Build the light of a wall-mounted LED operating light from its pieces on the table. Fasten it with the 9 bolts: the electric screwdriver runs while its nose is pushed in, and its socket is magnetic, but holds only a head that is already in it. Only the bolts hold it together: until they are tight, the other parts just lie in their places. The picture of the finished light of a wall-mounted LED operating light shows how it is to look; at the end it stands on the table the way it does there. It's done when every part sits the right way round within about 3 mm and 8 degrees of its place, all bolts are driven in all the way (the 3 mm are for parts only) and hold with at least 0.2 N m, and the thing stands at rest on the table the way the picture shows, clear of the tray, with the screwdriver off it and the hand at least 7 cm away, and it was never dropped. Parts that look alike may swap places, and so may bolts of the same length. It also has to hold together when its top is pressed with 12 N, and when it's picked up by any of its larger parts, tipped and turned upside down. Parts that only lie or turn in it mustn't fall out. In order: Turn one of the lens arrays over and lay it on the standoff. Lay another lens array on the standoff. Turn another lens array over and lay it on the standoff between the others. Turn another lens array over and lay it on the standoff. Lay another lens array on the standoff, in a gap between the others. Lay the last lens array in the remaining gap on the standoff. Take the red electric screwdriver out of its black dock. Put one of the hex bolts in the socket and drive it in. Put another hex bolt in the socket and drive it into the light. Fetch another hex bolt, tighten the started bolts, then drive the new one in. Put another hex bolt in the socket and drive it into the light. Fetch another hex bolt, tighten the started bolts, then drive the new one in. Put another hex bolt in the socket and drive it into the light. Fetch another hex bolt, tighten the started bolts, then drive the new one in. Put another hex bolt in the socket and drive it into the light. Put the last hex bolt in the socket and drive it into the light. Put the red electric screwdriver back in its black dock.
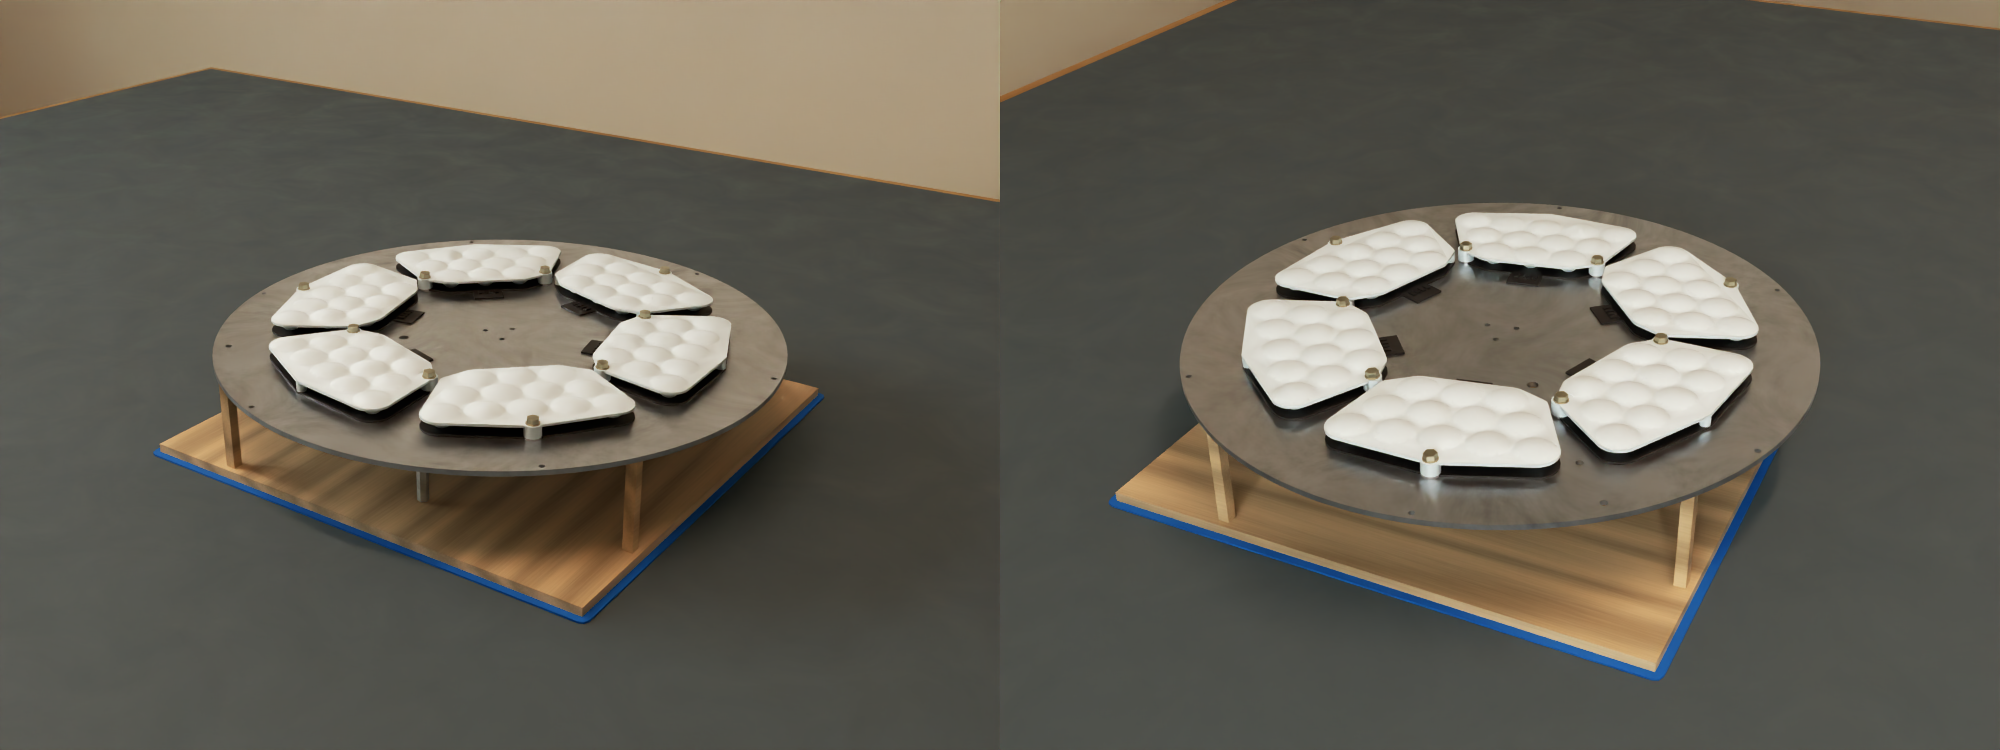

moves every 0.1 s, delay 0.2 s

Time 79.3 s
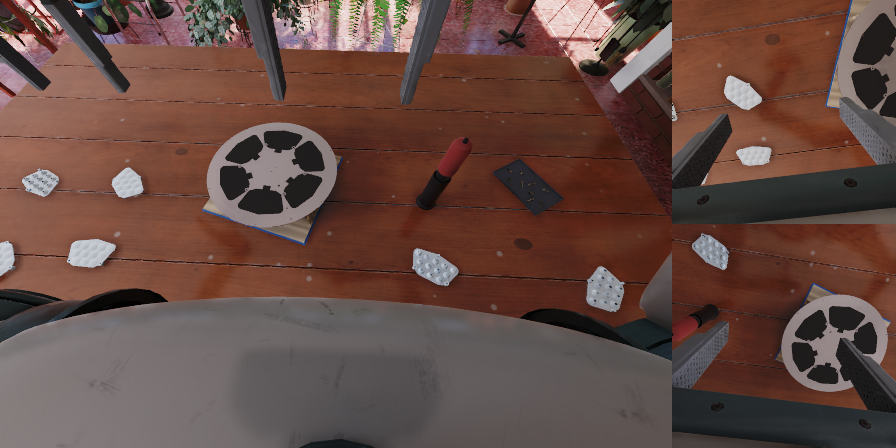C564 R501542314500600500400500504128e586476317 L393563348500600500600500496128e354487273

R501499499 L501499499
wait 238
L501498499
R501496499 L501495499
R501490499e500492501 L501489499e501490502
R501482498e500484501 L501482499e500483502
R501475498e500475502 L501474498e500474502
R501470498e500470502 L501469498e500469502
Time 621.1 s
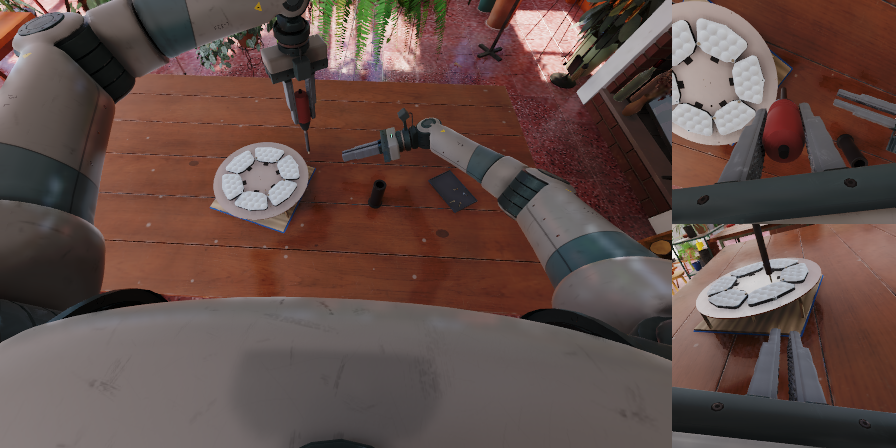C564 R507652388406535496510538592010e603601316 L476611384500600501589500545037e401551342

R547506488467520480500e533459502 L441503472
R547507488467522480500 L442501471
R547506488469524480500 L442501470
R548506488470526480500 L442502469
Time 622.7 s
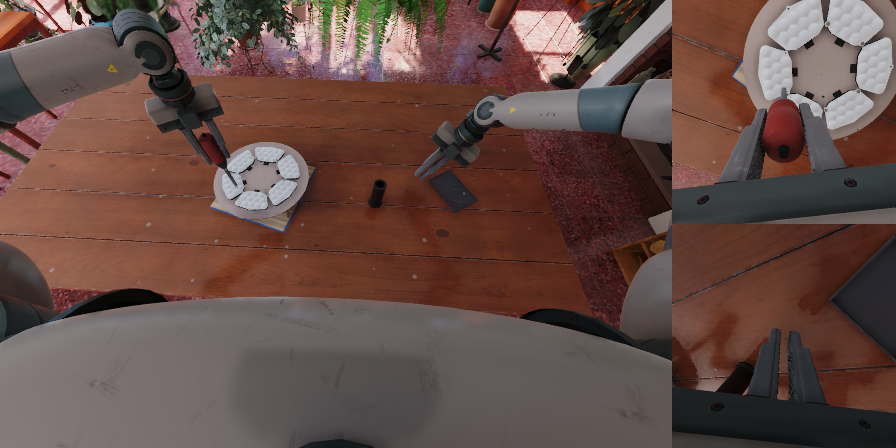C564 R570661375463593498576530442010e633550315 L422620358500600500589500545037e355553307

R550503490493539481500e509501491 Le502498502
R547505491495537482500e508506492
R541507492497533484500 Le502497502
R532512493499525487500e500508499 L500499499
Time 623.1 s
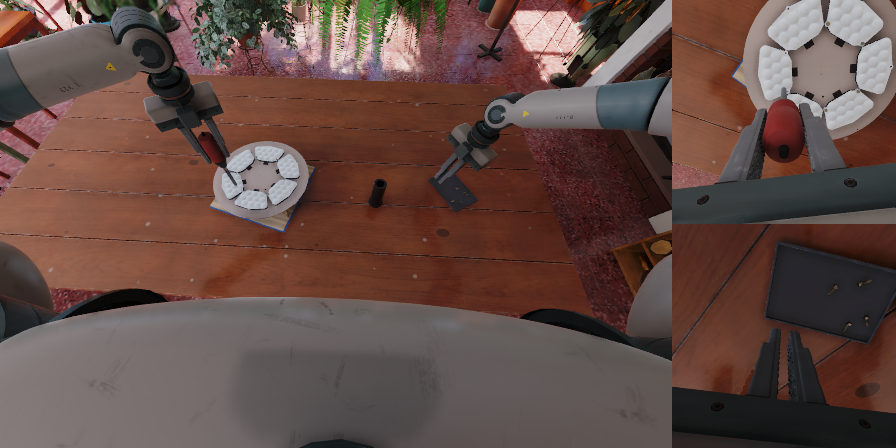C564 R587661371483598499548508413010e637546312 L422619358500600500589500545037e355553307

R522513495500518491500
R512514496
R506511497
R502506499
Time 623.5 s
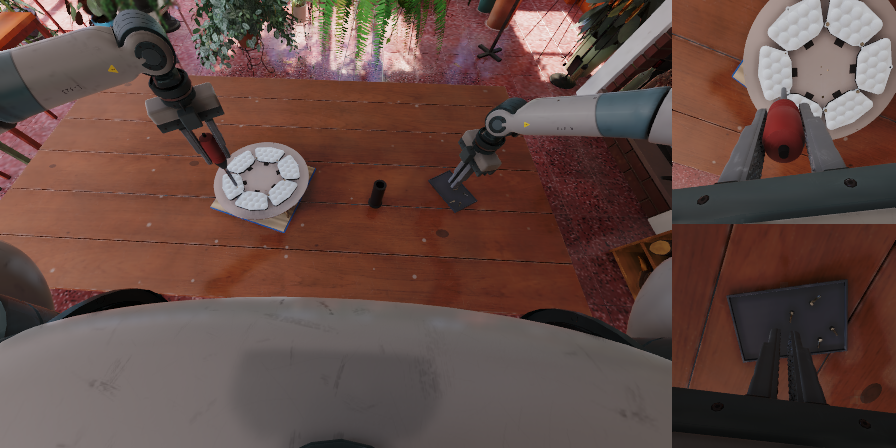C564 R599666370498600500518500402010e638549310 L422621359500600500589500545037e355553307

hold
L500498499
hold
hold
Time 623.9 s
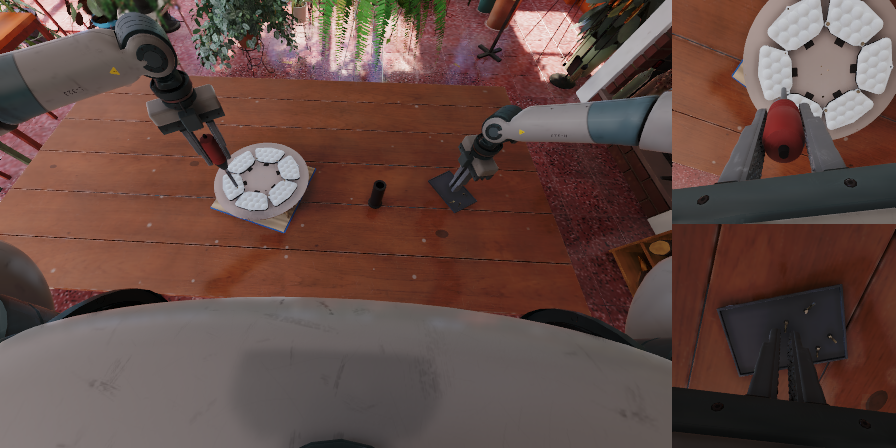C564 R600669369500600500515500401010e638552310 L422621359500600500589500545037e355554307

hold
hold
hold
hold
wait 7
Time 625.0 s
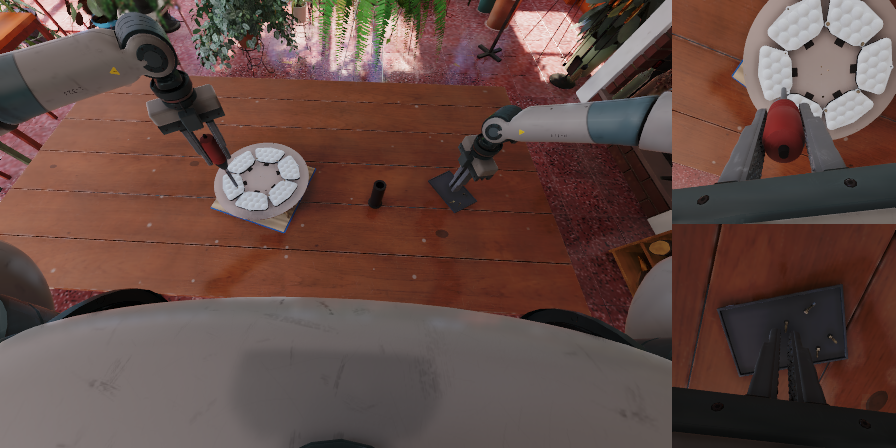C564 R600669369500600500515500401010e638552310 L422621359500600500589500545037e355554307

hold
hold
hold
hold
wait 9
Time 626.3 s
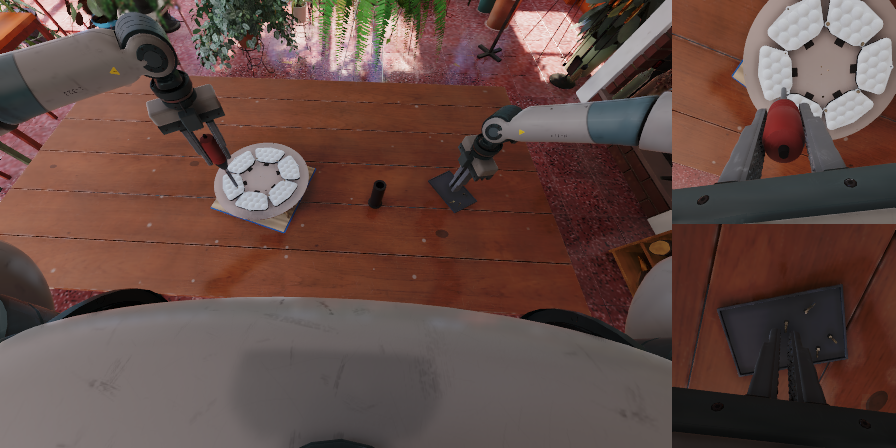C564 R600669369500600500515500401010e638552310 L422621359500600500589500545037e355554307

hold
hold
hold
hold
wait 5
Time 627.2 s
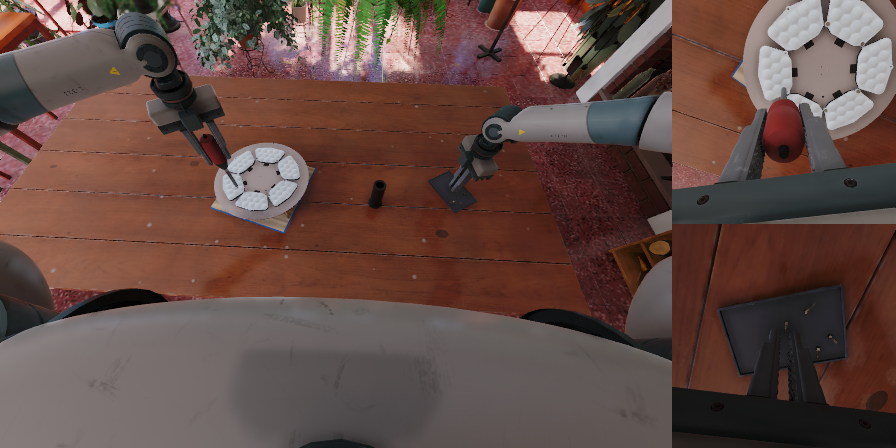C564 R600669369500600500515500401010e638552310 L422621359500600500589500545037e355554307

hold
hold
hold
hold
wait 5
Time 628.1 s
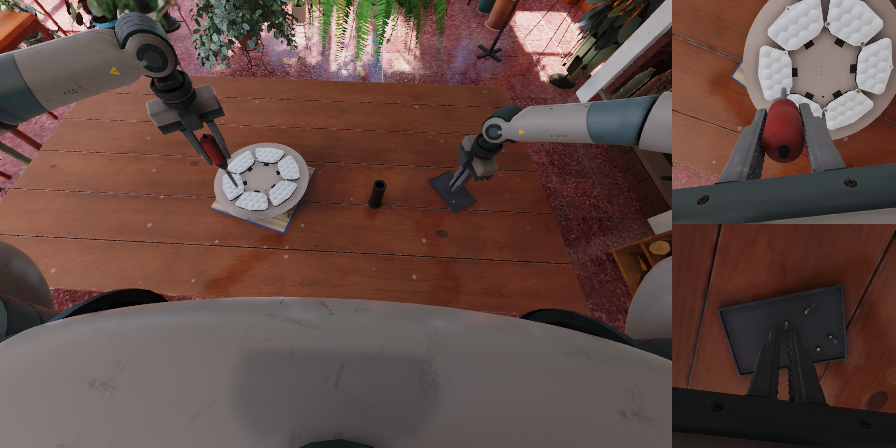C564 R600669369500600500515500401010e638552310 L422621359500600500589500545037e355554307

hold
hold
hold
hold
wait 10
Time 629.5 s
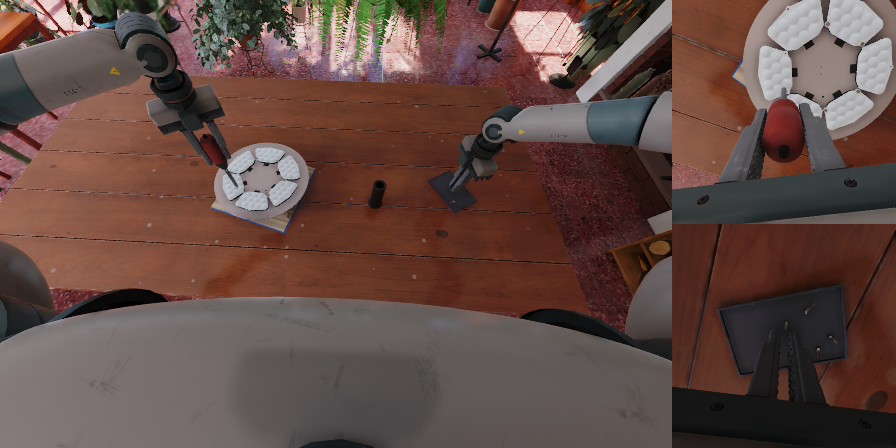C564 R600669369500600500515500401010e638552310 L422621359500600500589500545037e355554307

hold
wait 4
R501501499500499500500 L502499498
R501503499500498500500 L504501496
R501506498500497500500 L506502494
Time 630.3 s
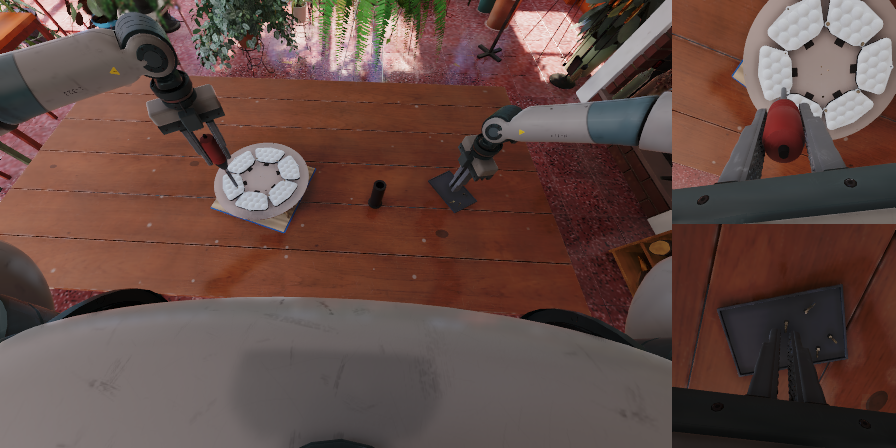C564 R600669369500600500515500401010e638552310 L422621359500600500589500545037e355554307

R501507498500497500500 L507503494
R501507498 L505503495
R501506499 L504503496
R500504499 L502502497
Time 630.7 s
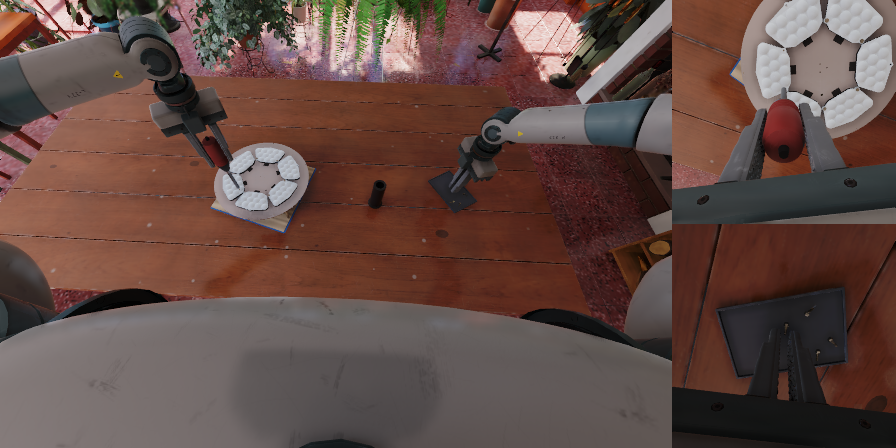C564 R601671369500600500517500402010e637553311 L424622357500600500589500545037e355554307

R500502500500500500497 L501502498
R500501499 L500501499
L499501499
R501500499
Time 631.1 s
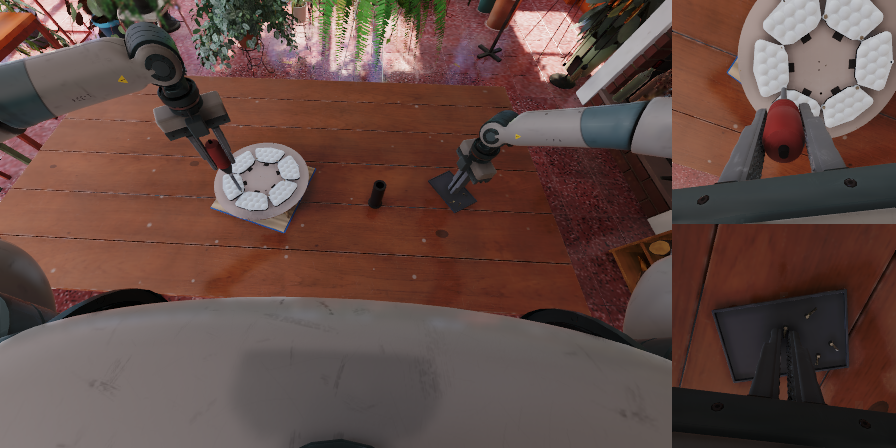C564 R601673369500600500518500402003e637554311 L425623357500600500589500545037e355555308

R502499499
R502500499
hold
hold
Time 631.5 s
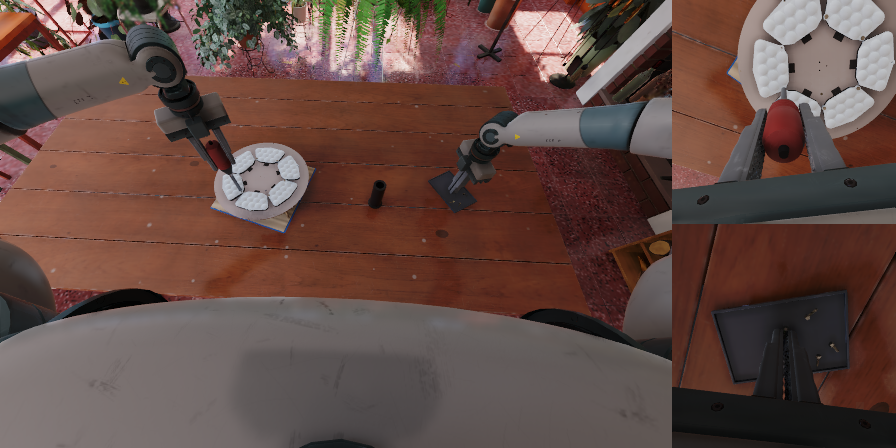C564 R601673369500600500518500402003e637554311 L425624357500600500589500545037e355555307

R500500499500500500495
hold
hold
hold
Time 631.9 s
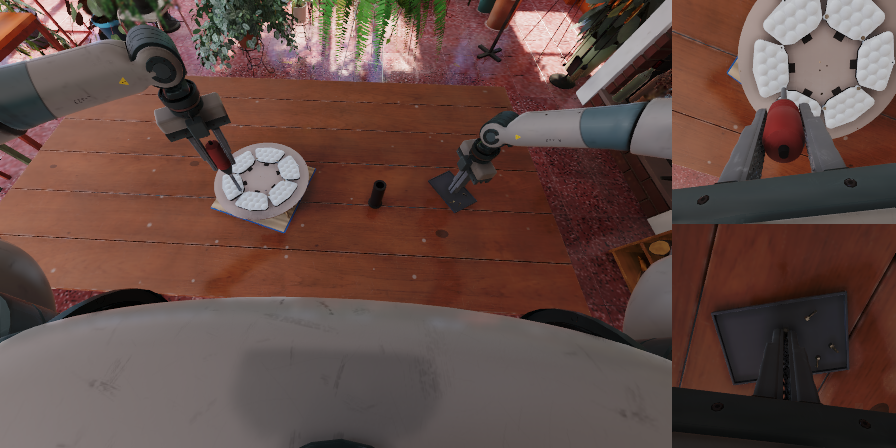C564 R601673369500600500518500402002e637554311 L425624357500600500589500545037e355555308

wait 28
L501499499
hold
L501500499501500499500
L501500499
L500501499
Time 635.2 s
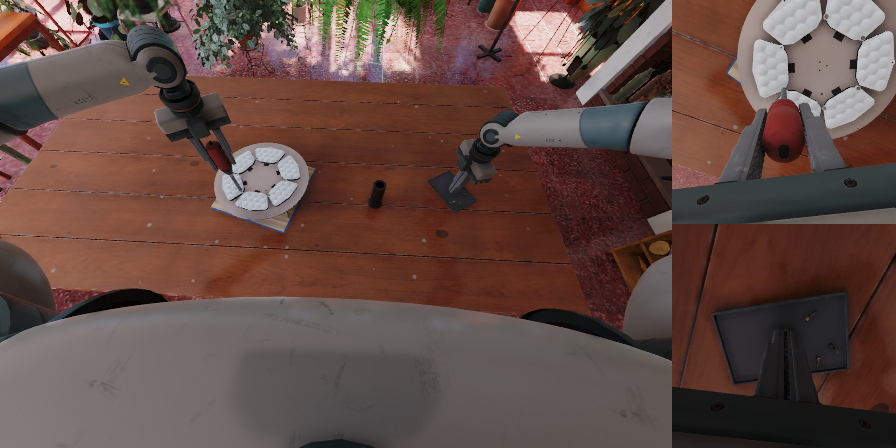C564 R601673369500600500518500402002e637554311 L425624357500600500589500545037e355555308

L500501499500500500500
L500501499
hold
hold
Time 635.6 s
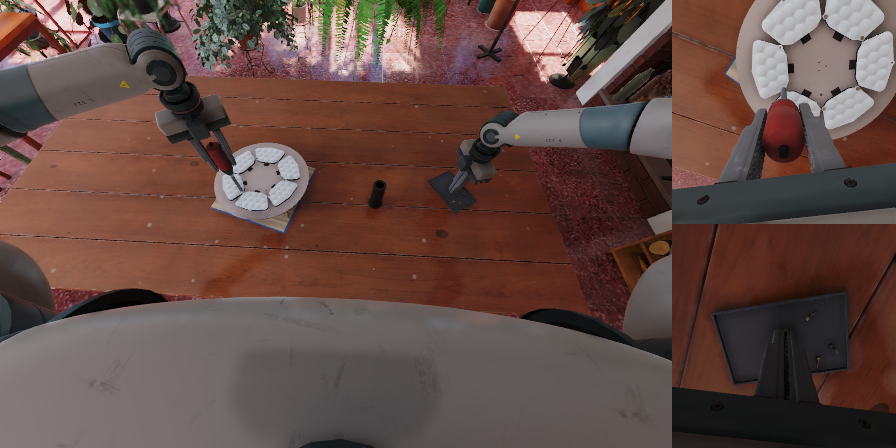C564 R601673369500600500518500402002e637554311 L425625357500600500589499545037e355556307

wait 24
L500499499
R500497499 L500500499
R499493499500499500500 L500502499
R495486500500496502500 L500504499
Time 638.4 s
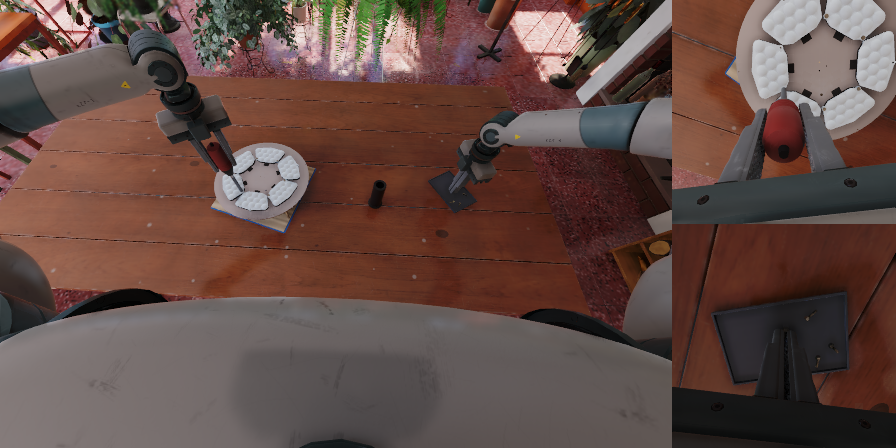C564 R601673369500600500518500402002e637554311 L425626357500600500589500545037e355556307

R489480501500492504500 L500505499
R479475503501484507500
R469473505501476511500 L500504499
R458472508502469515500
